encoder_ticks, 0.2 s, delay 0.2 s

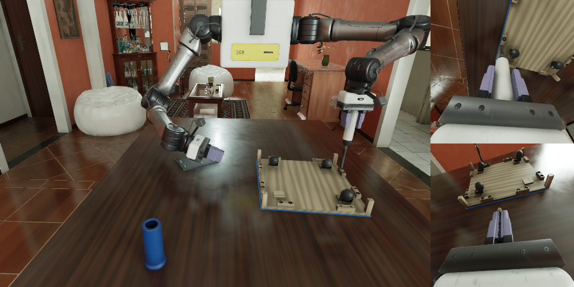R joints 17 35 -33 88 -69 55 -84, 485 -152 80, 17 94 -30, 98 -17 0, 2. L joints 91 57 -111 114 81 -71 -121, 462 283 193, 3 -1 -100, 0 -100 1, 30. Torso joints 382. Base. Camera 1295 -159 466, -92 -1 -39, -1 100 1
2239,2446,1671,3048,1259,2671,1097,2,3083,2693,787,3347,2965,1245,674,30,382,0,0,2048

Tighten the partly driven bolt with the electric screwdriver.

2240,2446,1671,3048,1259,2671,1097,0,3081,2694,786,3347,2962,1247,673,1,382,0,0,2048
